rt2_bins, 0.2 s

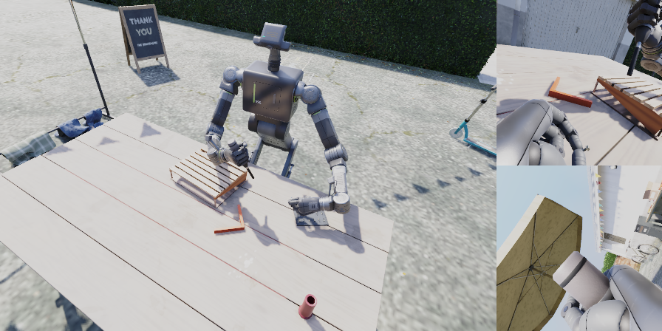R 494 104 323, -42 75 52, 91 40 16, 0, tips 36 62 104, 19 35 73, 5 35 74, -9 29 69, -20 28 68. L 457 310 63, -36 -76 -54, -84 51 -16, 0, tips 18 -41 105, 19 -54 107, 6 -45 63, -10 -43 56, -22 -42 51. Base. Camera 1292 431 948, -70 -29 -65, -42 90 5

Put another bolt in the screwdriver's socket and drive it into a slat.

0 126 147 126 127 127 128 255 128 128 128 128 128 128 128 128 128 128 128 128 129 129 127 130 114 131 110 159 155 255 128 128 128 128 128 128 128 128 128 128 128 128 128 128 128 128 128 128
